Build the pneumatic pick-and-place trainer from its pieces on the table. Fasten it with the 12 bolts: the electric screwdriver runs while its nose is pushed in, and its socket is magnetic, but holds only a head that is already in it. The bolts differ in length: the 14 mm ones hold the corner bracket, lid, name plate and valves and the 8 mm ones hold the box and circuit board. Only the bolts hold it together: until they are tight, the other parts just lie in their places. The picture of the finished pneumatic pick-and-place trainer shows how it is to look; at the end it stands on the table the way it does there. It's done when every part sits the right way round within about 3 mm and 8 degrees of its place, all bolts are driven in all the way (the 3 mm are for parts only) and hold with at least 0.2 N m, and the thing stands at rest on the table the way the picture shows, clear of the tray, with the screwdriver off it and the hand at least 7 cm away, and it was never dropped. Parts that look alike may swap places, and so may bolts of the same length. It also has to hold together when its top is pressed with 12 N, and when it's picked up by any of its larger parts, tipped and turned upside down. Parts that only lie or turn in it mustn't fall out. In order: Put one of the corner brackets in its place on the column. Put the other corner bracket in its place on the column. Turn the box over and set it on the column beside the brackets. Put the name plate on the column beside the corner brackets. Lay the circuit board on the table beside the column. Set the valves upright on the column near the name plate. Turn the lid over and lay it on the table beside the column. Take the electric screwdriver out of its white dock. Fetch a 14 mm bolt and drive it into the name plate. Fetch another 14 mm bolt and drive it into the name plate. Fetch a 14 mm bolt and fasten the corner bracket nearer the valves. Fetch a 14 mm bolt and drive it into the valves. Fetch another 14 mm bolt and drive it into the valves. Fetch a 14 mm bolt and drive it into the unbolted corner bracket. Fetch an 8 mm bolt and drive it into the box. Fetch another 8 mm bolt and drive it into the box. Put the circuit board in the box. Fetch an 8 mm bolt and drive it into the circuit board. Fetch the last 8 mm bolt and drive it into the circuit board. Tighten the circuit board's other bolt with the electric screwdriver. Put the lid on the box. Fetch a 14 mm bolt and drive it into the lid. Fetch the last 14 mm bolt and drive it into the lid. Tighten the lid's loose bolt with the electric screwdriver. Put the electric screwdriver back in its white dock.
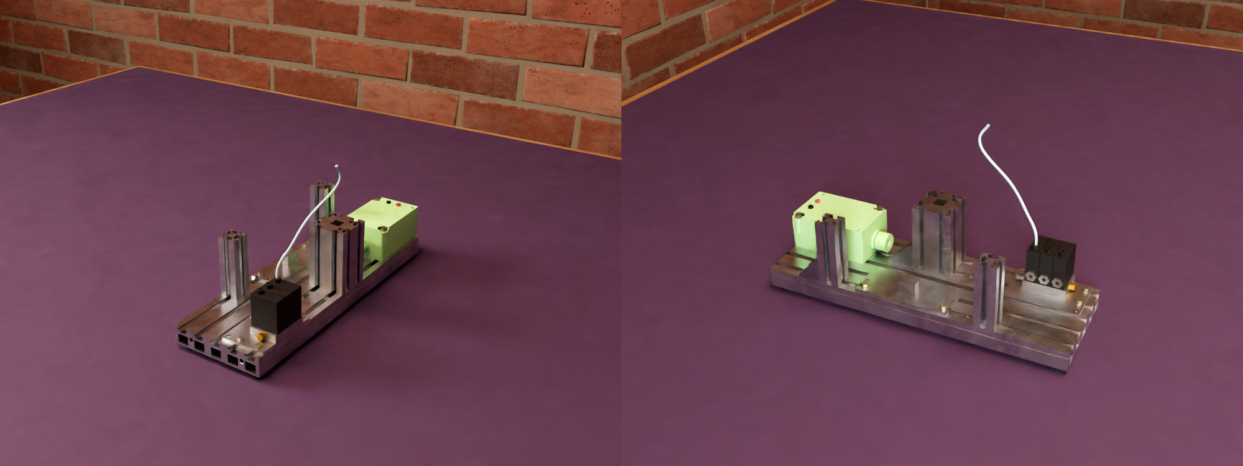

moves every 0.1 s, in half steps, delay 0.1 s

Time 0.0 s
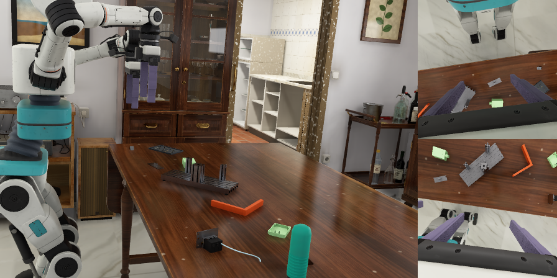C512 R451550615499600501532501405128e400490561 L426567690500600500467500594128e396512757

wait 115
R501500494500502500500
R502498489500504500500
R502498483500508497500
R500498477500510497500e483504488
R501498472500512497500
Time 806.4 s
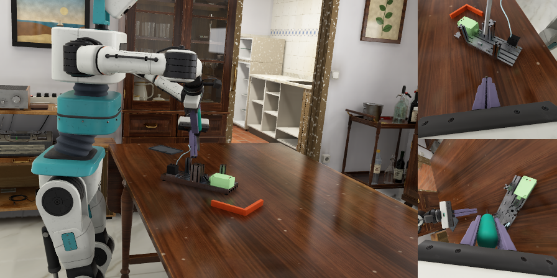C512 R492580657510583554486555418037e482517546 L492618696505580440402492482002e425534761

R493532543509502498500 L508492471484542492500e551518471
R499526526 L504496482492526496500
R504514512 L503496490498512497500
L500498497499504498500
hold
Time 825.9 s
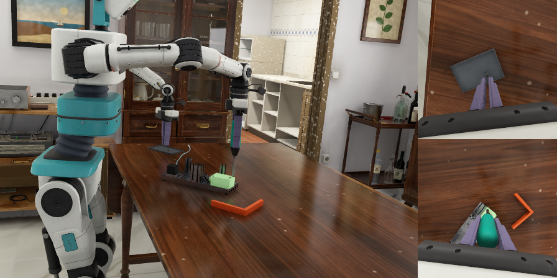C512 R530590638500600500507500400037e484509580 L455624769500600500567500426008e392518767

R499506498
R500508497
hold
R503506498
R504506499
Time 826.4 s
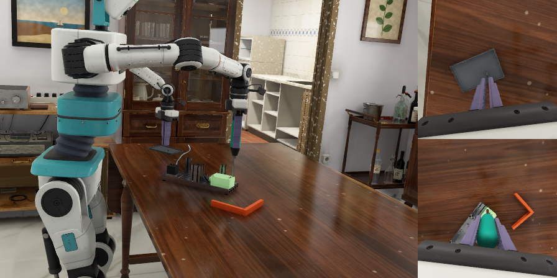C512 R530590638500600501507501400037e484509579 L455624769500600499567500426008e392518767

R503506500
R501508502
hold
hold
hold
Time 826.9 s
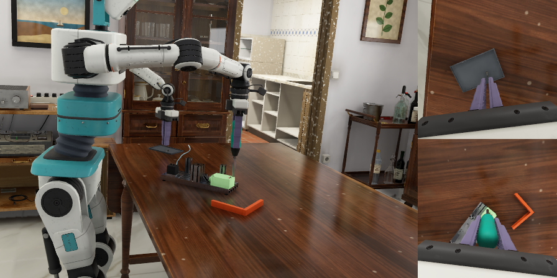C512 R530590638500600501507501400037e484510580 L455624769500600500567500426008e392518767

hold
hold
hold
hold
hold
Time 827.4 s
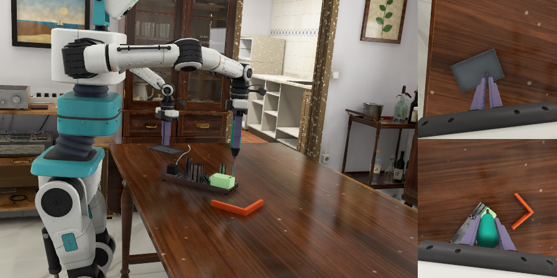C512 R530590638500600501507501400037e484510580 L455624769500600499567500426008e392518767

hold
R500502500
R500498500
R500496500
hold
